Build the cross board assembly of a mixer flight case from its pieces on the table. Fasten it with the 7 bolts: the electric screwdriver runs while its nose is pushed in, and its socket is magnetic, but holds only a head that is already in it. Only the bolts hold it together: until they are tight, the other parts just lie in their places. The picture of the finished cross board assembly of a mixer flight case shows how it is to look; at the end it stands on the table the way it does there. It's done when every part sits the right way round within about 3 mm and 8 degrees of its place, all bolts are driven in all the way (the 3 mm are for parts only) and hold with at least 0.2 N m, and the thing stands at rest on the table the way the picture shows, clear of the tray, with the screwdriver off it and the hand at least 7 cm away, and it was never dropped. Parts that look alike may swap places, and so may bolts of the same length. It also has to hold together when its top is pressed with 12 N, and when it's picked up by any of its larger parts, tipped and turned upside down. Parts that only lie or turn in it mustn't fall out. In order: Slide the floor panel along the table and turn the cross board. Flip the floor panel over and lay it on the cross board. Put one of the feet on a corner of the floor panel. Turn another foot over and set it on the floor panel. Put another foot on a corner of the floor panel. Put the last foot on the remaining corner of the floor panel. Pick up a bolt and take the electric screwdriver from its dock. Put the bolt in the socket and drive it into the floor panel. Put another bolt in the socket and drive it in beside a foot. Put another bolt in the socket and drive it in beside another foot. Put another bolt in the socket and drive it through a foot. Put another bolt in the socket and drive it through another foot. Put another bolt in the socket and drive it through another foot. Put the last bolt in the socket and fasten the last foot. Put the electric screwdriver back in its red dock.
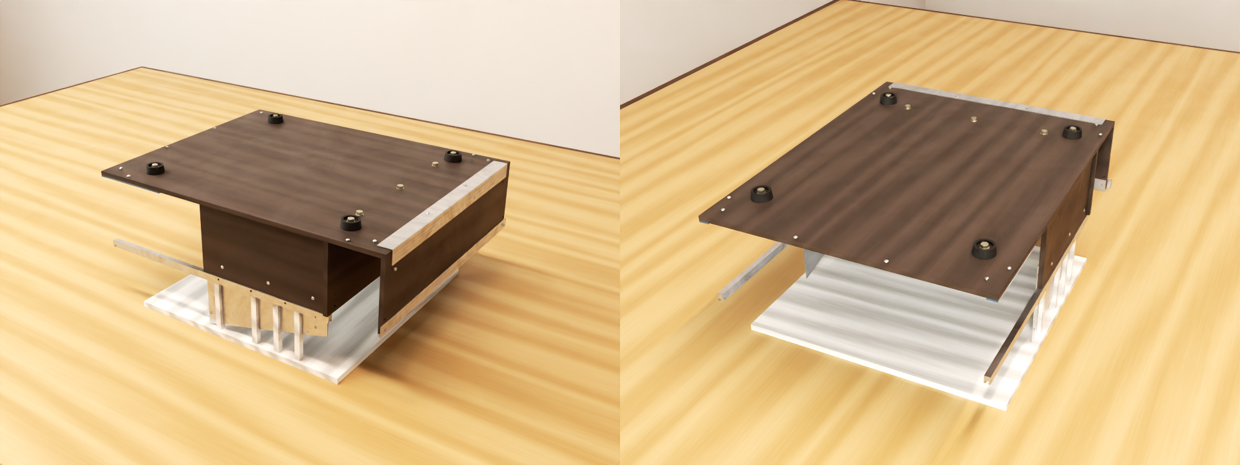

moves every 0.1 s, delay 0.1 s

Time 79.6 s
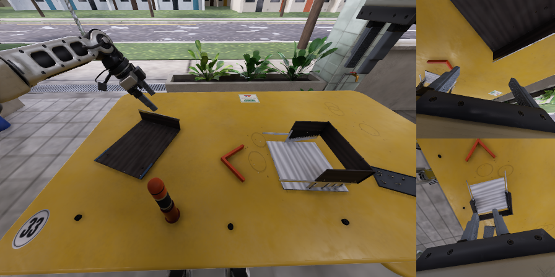C545 R583529334500600500506500600030e606488267 L446572375542589519464498593110e403525294 E500545

R516524504501518500500e511515499 L503519521502482495500
R516524503500518500500 L502518522503482495500
R517523503500518500500e510516500 L502518523503482496500
R516522504500518499500e510518501 L502517523503482496500
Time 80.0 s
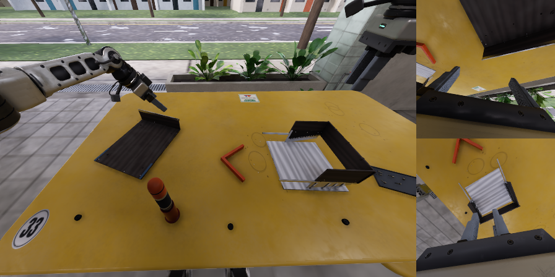C545 R590540336499600500533500594030e610495267 L447580384542585533440498580110e405529296 E500545

R516523504500518500500 L502518522504482496500
R517523504500519500500 L501518522505482496500
R517522504500519500500e507514500 L501518522504483496500
R517521504500518500500 L501516522504483497500
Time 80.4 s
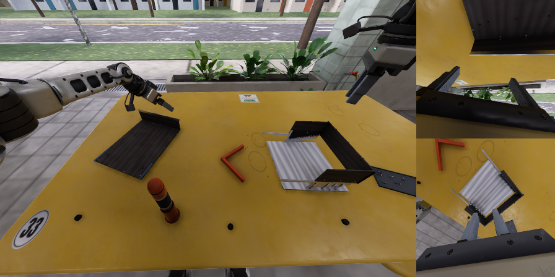C545 R597549337500600500558500581030e614501268 L448588394536580548421499561110e408533298 E500545

R518523504500518500500 L501516520504483498500
R517523504500518500500e504514501 L501513517504486497500
R516523504500518500500 L500510514504489498500
R516524505500518499500 L500508510503492499500e510501504
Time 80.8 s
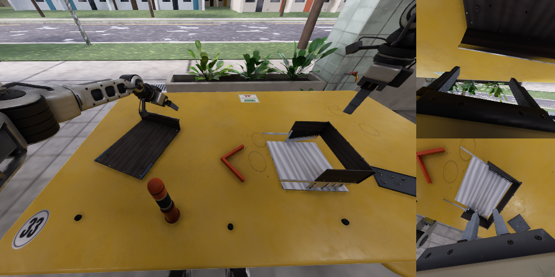C545 R605559339499600500578501563030e616507268 L448594402527576559409500542110e414537301 E500545

R517524505500518499500e502511503 L500505506501495499500
R516523505501518500500
R516523505501519500500 L500502500500499500500
R516522504500519500500e501512503
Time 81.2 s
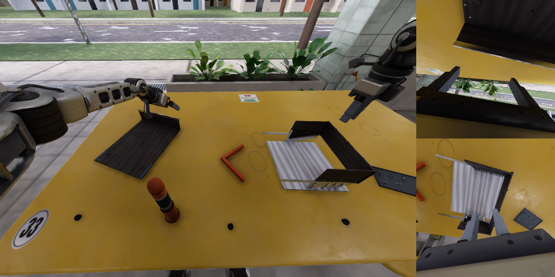C545 R612569341500600500592500539030e617512269 L448596404524574562407500536110e417538302 E500545

R517523503500518500500
R517523503500517500500
R515521504500516500500
R513519503500514500500
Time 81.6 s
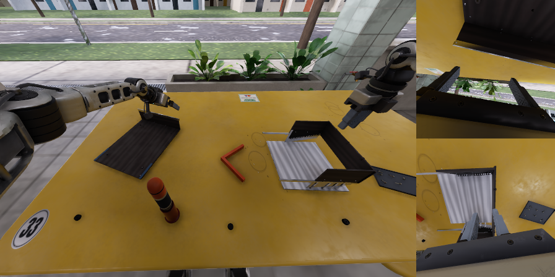C545 R619579343499600500599501513030e617516271 L448596404524574563407500536110e417537302 E500545

R510516503500512499500
R508511502500509499500
R505506501501505500500
hold
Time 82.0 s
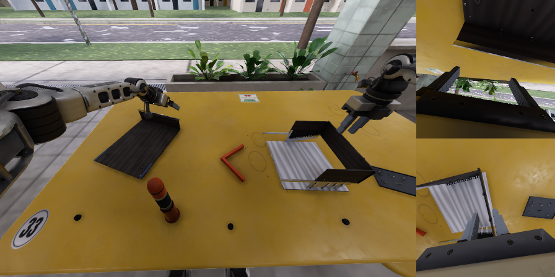C545 R623585344500600499600500497030e616519273 L448596404524574563407500536110e417537302 E500545

R500501500
R500500501
hold
hold
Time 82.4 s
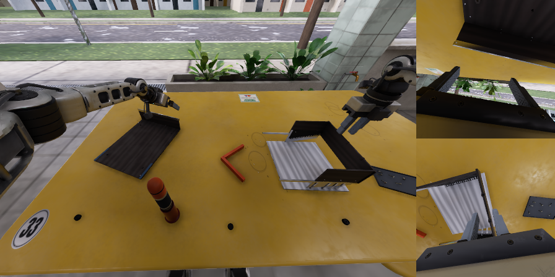C545 R624585344500600500600500496030e617519273 L448596404524574563407500536110e417537302 E500545

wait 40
R500503501 L500503500
R502510503 L500510500
R503517504499499500500 L500517500
R502523502 L501521501
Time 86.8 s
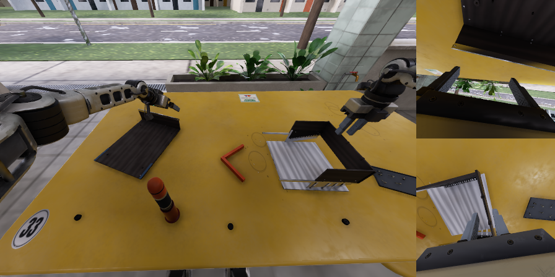C545 R624588345500600500600500496030e616520274 L448598404524574562407500536110e417539302 E500545

R501525500 L500522498
R501525500 L497516490
R501523500 L492509483
R500519500 L490503479
